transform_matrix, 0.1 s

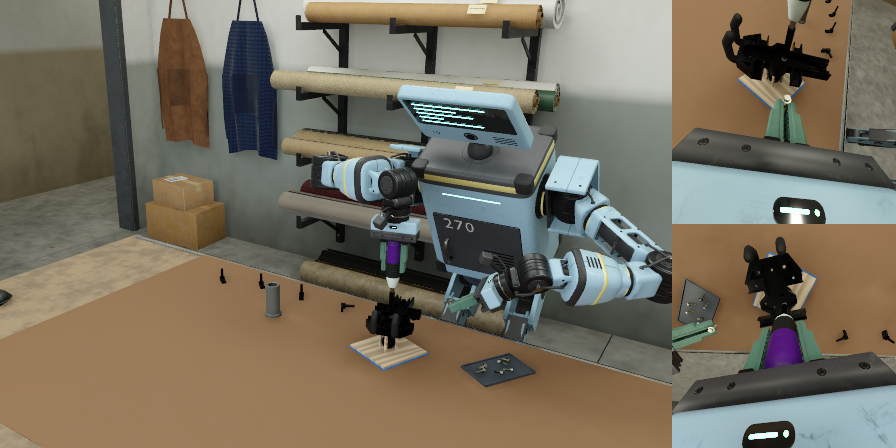R 523 -50 222, 2 0 -100, 26 -97 0, 35. L 487 102 141, 15 -82 -55, -98 -18 0, 4. Base. Camera 1859 638 822, -80 -51 -31, -54 84 2
right matrix: 0.965 0.260 0.021 0.523 0.260 -0.966 0.004 -0.050 0.022 0.001 -1.000 0.222; gripper: 0.035
left matrix: 0.100 -0.984 0.145 0.487 -0.545 -0.177 -0.820 0.102 0.832 0.003 -0.554 0.141; gripper: 0.004
base: 0.000 0.000 0.000

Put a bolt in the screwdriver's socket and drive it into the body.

right matrix: 0.965 0.260 0.022 0.524 0.260 -0.966 0.004 -0.050 0.022 0.002 -1.000 0.219; gripper: 0.000
left matrix: 0.100 -0.984 0.145 0.487 -0.545 -0.176 -0.820 0.102 0.832 0.003 -0.554 0.142; gripper: 0.000
